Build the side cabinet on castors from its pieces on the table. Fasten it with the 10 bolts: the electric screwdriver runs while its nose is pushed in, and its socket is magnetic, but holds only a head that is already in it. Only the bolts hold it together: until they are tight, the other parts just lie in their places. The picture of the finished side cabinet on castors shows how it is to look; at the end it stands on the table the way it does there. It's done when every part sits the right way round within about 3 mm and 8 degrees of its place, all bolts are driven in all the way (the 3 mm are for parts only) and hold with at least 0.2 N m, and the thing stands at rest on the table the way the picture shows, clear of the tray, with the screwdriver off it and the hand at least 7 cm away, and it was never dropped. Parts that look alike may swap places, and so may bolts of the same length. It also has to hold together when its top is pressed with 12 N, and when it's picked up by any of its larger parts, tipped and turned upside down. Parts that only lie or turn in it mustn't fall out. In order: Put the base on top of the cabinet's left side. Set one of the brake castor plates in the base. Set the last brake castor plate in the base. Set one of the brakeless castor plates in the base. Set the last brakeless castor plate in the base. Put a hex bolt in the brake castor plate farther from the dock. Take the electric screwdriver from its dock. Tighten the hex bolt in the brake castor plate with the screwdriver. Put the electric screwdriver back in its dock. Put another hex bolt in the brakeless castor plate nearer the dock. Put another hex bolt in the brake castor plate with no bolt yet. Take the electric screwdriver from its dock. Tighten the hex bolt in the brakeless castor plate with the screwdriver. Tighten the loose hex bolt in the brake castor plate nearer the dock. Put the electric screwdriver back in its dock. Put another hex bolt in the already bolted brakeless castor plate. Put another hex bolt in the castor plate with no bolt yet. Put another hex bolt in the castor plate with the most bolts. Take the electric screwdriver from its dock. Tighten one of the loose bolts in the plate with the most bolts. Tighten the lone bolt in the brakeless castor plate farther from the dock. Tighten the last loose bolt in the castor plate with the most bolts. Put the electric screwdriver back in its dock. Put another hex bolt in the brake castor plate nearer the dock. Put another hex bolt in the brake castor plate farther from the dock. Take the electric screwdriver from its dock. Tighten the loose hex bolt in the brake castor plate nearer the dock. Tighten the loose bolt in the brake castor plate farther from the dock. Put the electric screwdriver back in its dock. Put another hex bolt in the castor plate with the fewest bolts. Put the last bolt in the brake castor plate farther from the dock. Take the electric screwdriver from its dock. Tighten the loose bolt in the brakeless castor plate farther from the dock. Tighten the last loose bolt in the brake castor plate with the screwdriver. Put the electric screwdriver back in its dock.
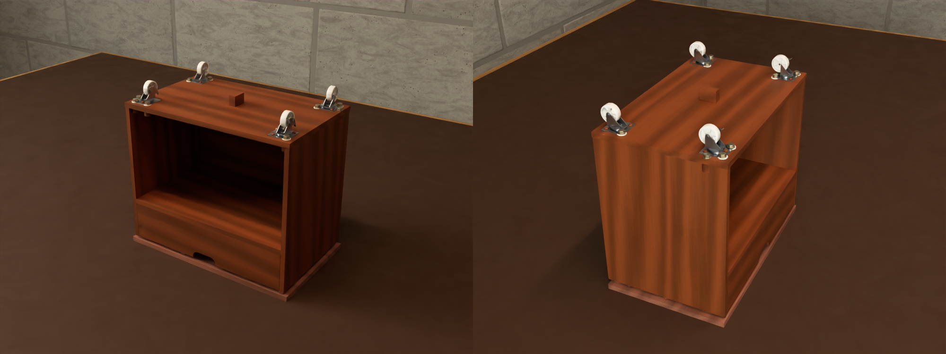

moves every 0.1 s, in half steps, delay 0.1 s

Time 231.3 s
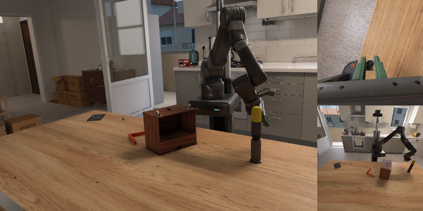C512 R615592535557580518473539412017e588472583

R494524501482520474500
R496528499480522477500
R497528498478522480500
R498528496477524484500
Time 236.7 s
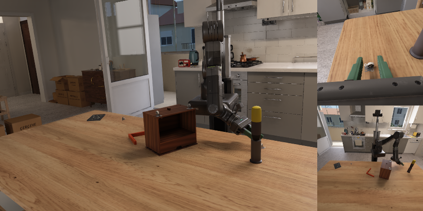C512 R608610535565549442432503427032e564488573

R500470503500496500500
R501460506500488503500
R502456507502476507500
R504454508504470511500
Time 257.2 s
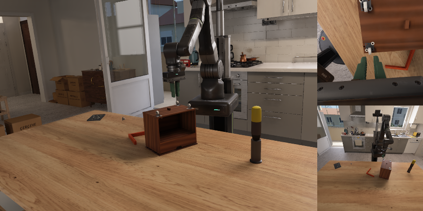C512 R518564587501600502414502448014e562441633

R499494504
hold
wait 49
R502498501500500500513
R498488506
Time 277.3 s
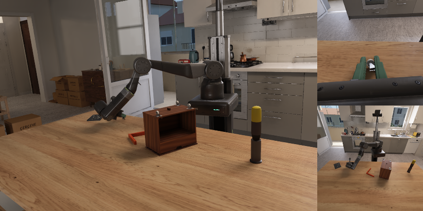C512 R432614696544546577586502449017e474527649

hold
hold
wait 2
R501498498
R498494493
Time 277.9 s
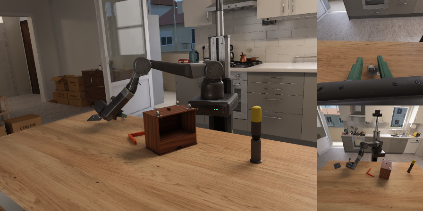C512 R432614696544546577586502449032e474527648

R497488488
R494484485
R493484487
R496484489
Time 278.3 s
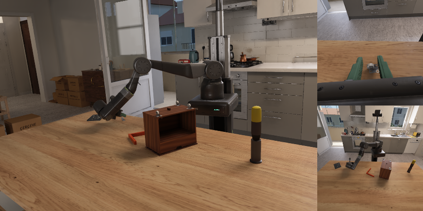C512 R431612693544546577586502449032e475526647

R498486493
R499490494
R500494497
hold
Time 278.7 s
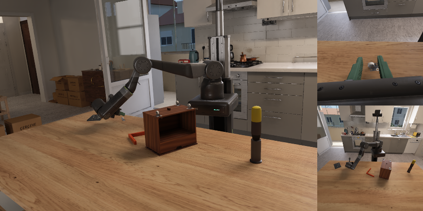C512 R430610692544546577586502449032e475526646

hold
hold
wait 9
R504496501500500500482
R505484504499500502500
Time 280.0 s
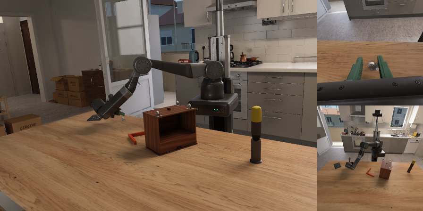C512 R430609691544546577586502449032e475526646

R504474505498502503500
R502480504493508512500
R502490501491514521500
R504496501489518524500
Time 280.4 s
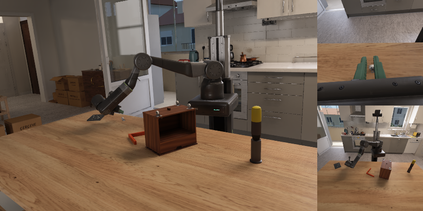C512 R430606692544552573584506446014e476521647

R504498501488520526500
R503498502488522529500
R502498501489522527500
R502496501489522524500
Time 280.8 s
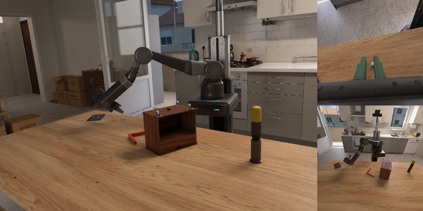C512 R430606692543566561572516432014e477512651

R502498501489522524500
R502498501489524527500
R503498500490526525500
R502498501490526523500
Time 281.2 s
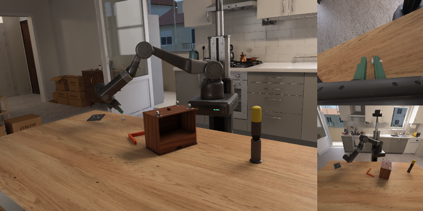C512 R430606692538579548555523419014e479505655

R500498503490526523500
R500498500490526523500
R500498500490526523500
R500500503491526521500
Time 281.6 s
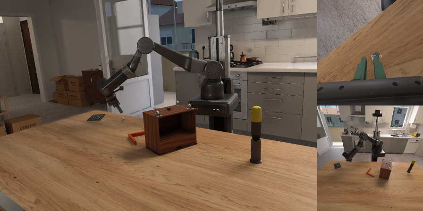C512 R430606692533588535533524409014e481498659

R500500503491528521500
R500500503491528521500
R500498503491528521500
R500500500491530521500
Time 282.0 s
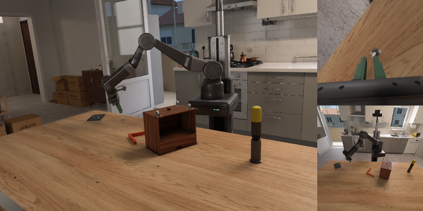C512 R430606693524594523509521403014e484493663

R499500502491530518500
R500500503491530518500
R500500503491530518500
R499500502491530518500
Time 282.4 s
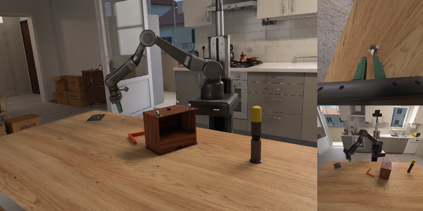C512 R430607693514598512484514402014e487488667

R499502502492528517500
R499502502492526514500
R499500502492524514500
R500500503494520511500
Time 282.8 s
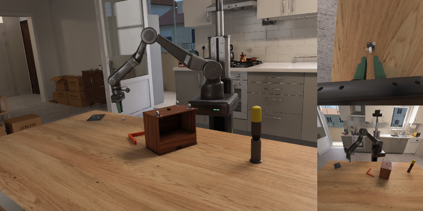C512 R429607693504600503462504408014e489485670

R502502501497516508500
R500510503498508506500
R500514503499502502500
R502510501
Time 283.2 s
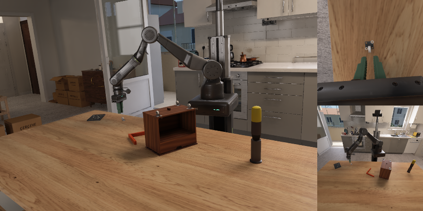C512 R429609694499600501453500412014e490483672

R502502501
hold
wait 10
R503500500
R508510496
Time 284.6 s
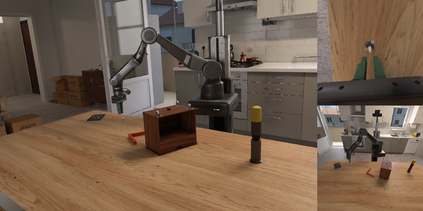C512 R429610694499600500453500412014e489484672

R513520493
R511524493
R505520496
R504514498
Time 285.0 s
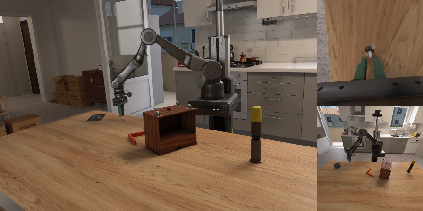C512 R430614693499600500453500412014e488486672

R503508500
R503504500
hold
R503500500
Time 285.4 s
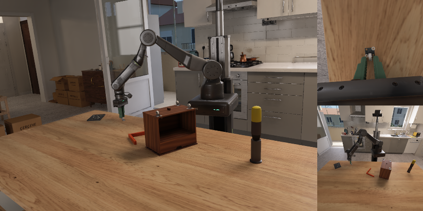C512 R431616693499600500453500412014e487487672

R501500498500500500496
hold
hold
R502498501
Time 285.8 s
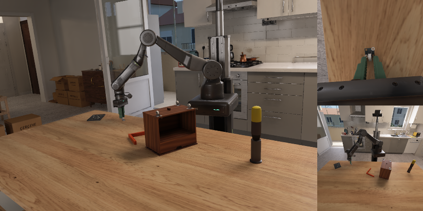C512 R431617693499600500453500412014e487488672

hold
R502498501500500500497
hold
R503500500500500500497
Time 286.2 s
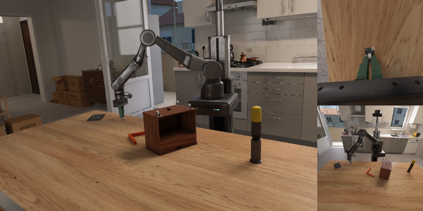C512 R430616693500600500453500412006e487488672

hold
hold
R501498498500500500505
hold
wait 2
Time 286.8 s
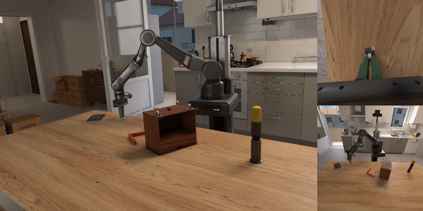C512 R430616693500600500453500412005e487488672

hold
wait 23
R504486498
R504466495500502500500
R508442483500504500500
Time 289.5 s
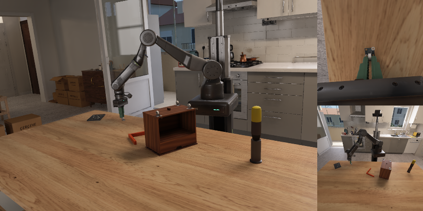C512 R431615693500600500453500412006e488487672

R513424467500508500500
R519420449500510500500
R525424436500510500500
R529430426501510498500
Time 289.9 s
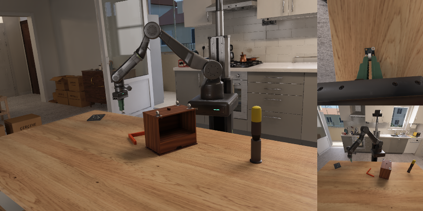C512 R433601686499600500449500414006e495476667

R533436422500510497500
R534444417498510499500
R535450413500510500500
R537454410500510500500
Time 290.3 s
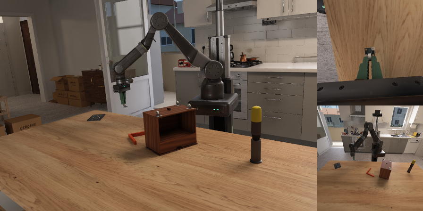C512 R439587669500600501442500418006e505464658

R537456410500512500500
R537458410500512500500
R537460410498510499500
R535462409498510499500
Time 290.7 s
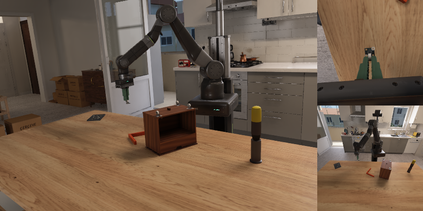C512 R447577649500600501435501424006e516457649

R537464407500510500500
R537466407500510500500
R537466407500510500500
R537470407498510499500
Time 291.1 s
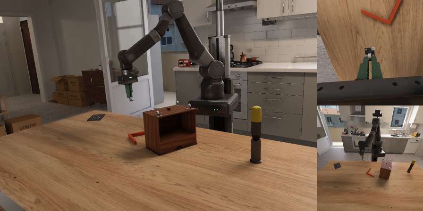C512 R455569628500600501430501429006e525453641

R540472407497510500500
R540474407499510502500
R538474405500512500500
R538476405500512500500
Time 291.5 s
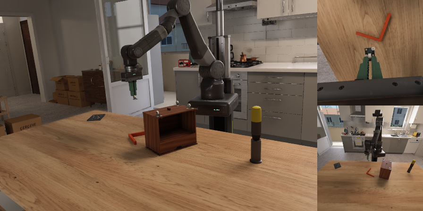C512 R463563607500600501424500435006e532451633

R538480405500510500500
R538484405500510500500
R538488405498510499500
R536496411498510499500
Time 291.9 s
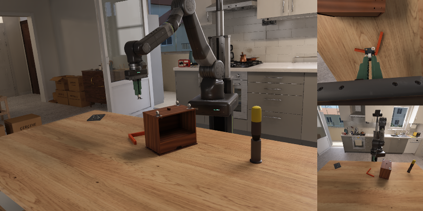C512 R471559585500600501419501442006e537451625

R532504416499508502500
R525518436500508500500
R517530458
R510534480498504499500
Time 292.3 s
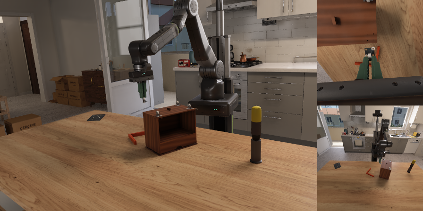C512 R477560567501600501415501447006e539455616

R505528494
R502516501499500502500
hold
R502498501
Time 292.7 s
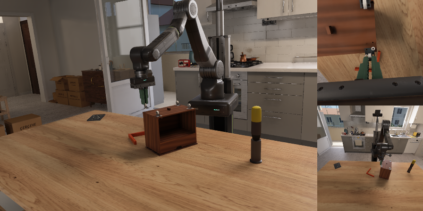C512 R479567564501600501414501449006e538457613

hold
hold
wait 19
R504502498
R507506491
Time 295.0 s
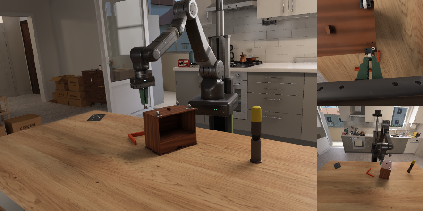C512 R479567564501600501414501449006e538457613

R510510487
R507510491
R505508496
R503506500
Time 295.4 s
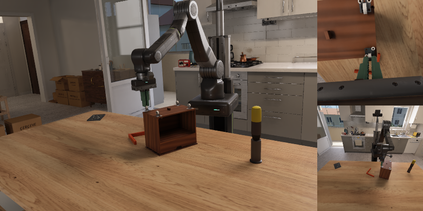C512 R480569562501600501414501449006e538459611

R502504501
R502502501
hold
R502500501
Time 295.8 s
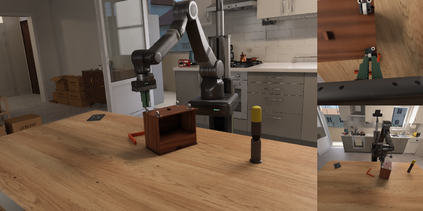C512 R480570562501600501414501449006e538459611

hold
R503500502
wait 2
R500498503
R499500502
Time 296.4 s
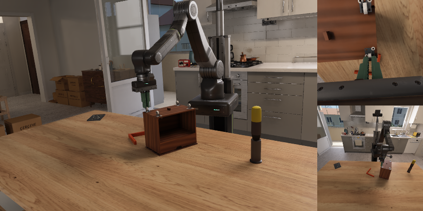C512 R480570562501600501414501449006e538459611

R500500500
hold
R503498500
hold
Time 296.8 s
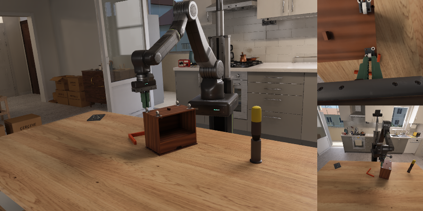C512 R480571562501600501414501449006e537459610

R503498502
hold
R502500501
hold
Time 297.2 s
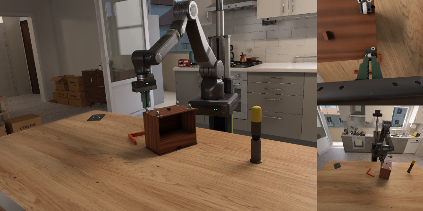C512 R480571562501600501414501449006e538459611

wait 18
R502500501500500500514
R502500501500500500509
hold
hold
hold
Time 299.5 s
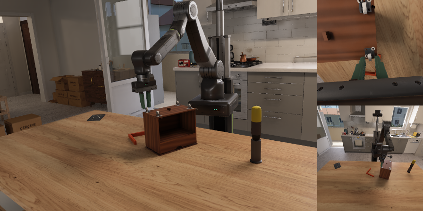C512 R480571562501600501414501449020e537459610

hold
hold
R500494503
R500488503
R499480504
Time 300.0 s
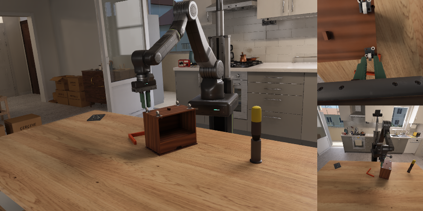C512 R480570562501600501414501449015e537459611

R499474507
R499474507
R498478506
R498482506
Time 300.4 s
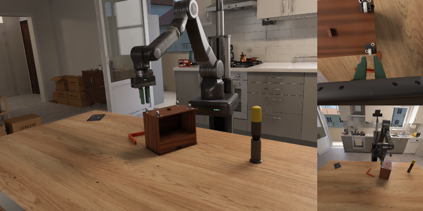C512 R479565563501600501414501449015e539457613

R498486506
R499492504
hold
hold
